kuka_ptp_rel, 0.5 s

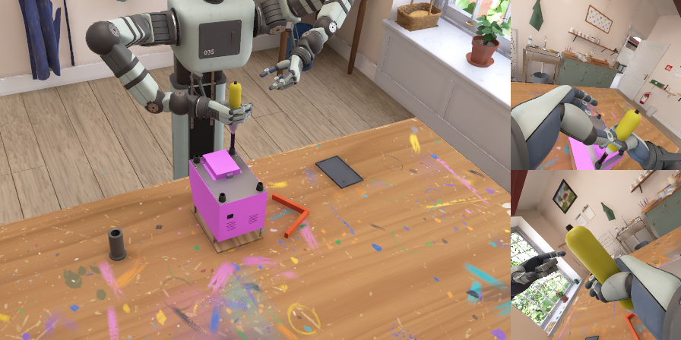R joints 120 40 23 120 -53 15 1, 503 -38 342, 2 100 4, 100 -2 0, 0, tips 12 48 96, 17 37 103, 4 32 100, -10 37 101. L joints 143 41 38 120 -8 6 18, 504 11 420, -2 -94 -33, -100 2 0, 37, tips 12 -5 105, 12 -74 106, 6 -36 62, -8 -34 55. Torso joints 725. Base. Camera 1753 -579 1218, -71 32 -63, 37 93 7

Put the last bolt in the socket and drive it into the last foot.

R: GRIP(0.4)
L: GRIP(60.5)
L: SET_thumb({thumb_x -0.1, thumb_y 11.7, thumb_z -2.0})
L: SET_index({index_x -0.1, index_y -10.7, index_z -1.8})
